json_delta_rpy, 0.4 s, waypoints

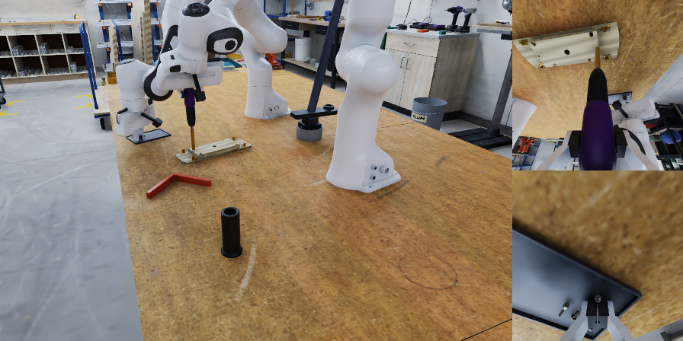R 620 -223 16, 0 -1 -100, 65 76 -1, 2. L 461 24 225, 4 -46 -89, 100 8 0, 34. Camera 692 1173 509, -33 -84 -44, -93 37 0

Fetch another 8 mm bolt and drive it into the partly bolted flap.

{"right": {"position": {"x": -0.1, "y": 0.0, "z": -0.4}, "grip": 0.00}, "left": {"position": {"x": -0.1, "y": 0.3, "z": 0.1}, "rotation": {"roll": 0.1, "pitch": 0.0, "yaw": 0.0}, "grip": 0.00}}
